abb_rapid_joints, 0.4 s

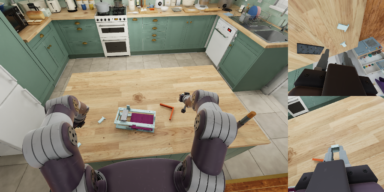R joints 21 46 56 48 -20 -20 14, 631 -379 172, 75 -16 -64, -21 -98 0, 22. L joints 18 37 60 54 124 -39 90, 434 434 152, -9 52 -85, -85 40 34, 44. Torso joints 825. Base. Camera 21 -7 937, 64 -6 -76, -9 -100 0
T_ROB_R: MoveAbsJ [21.1,46.0,55.8,47.5,-20.2,-20.4,13.5], vmax, fine, tool0;
T_ROB_R: g_MoveTo 22.3;
T_ROB_L: MoveAbsJ [18.2,37.1,59.7,53.8,123.8,-39.3,90.0], vmax, fine, tool0;
T_ROB_L: g_MoveTo 44.3;
Set_torso [824.7];
Set_base [0.0,0.0,0.0];

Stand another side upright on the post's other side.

T_ROB_R: g_MoveTo 19.8;
T_ROB_L: MoveAbsJ [18.6,56.2,54.7,38.0,131.7,-52.4,118.0], vmax, fine, tool0;
Set_base [0.0,0.2,0.0];
